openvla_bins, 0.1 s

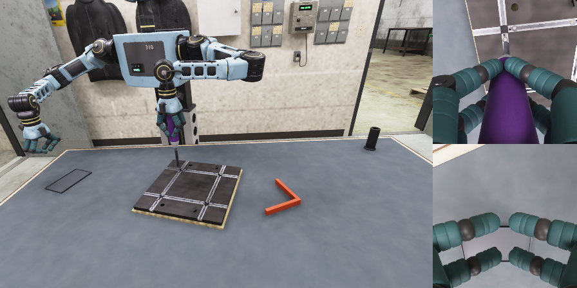R -720 39 963, 5 89 46, 35 -45 82, 6, tips 19 -11 109, 19 11 109, -19 11 109, -19 -11 109. L -162 -45 847, 4 88 47, 92 15 -36, 1, tips 21 7 128, 19 -10 129, -19 -10 130, -19 14 131. Base. Camera 548, -5 -89 -46

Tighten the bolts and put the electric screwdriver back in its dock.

128 128 128 128 128 128 14 128 128 128 128 128 128 128 128 128 128 128 128 130 128 130 128 133 130 0 128 128 128 128 128 128 128 128 128 128 128 128 128 128 128
